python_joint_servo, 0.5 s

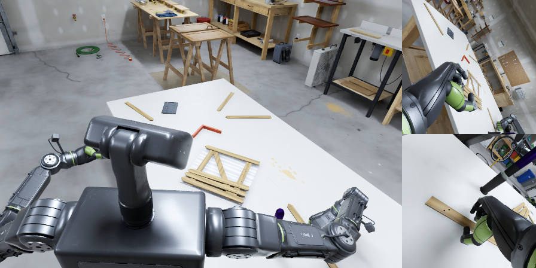R joints 19 66 -14 45 90 -109 -144, 276 -596 19, 0 0 -100, -33 95 0, 23, tips 17 21 106, 16 74 108, 6 44 74, -10 40 66, -21 39 60. L joints 12 50 -6 98 120 -47 34, 495 228 248, 0 -100 1, -98 0 21, 24, tips 16 -20 107, 16 -75 107, 6 -43 74, -10 -40 66, -21 -39 59. Torso joints 401. Base. Camera -324 -122 942, 81 0 -59, 2 -100 4
right.servo_j([0.340, 1.144, -0.237, 0.779, 1.567, -1.911, -2.507])
right.gripper.move(0.023)
right.move_thumb(0.017, 0.021, 0.106)
right.move_index(0.016, 0.074, 0.108)
right.move_middle(0.006, 0.044, 0.074)
right.move_ring(-0.010, 0.040, 0.066)
right.move_little(-0.021, 0.039, 0.060)
left.servo_j([0.213, 0.871, -0.103, 1.713, 2.088, -0.824, 0.594])
left.gripper.move(0.024)
left.move_thumb(0.016, -0.020, 0.107)
left.move_index(0.016, -0.075, 0.107)
left.move_middle(0.006, -0.043, 0.074)
left.move_ring(-0.010, -0.040, 0.066)
left.move_little(-0.021, -0.039, 0.059)
torso.move(0.401)
base.move(0.000, 0.000, 0.000)

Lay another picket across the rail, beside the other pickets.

right.servo_j([0.351, 1.123, -0.249, 0.740, 1.546, -1.895, -2.538])
right.move_index(0.016, 0.074, 0.107)
right.move_little(-0.021, 0.039, 0.059)
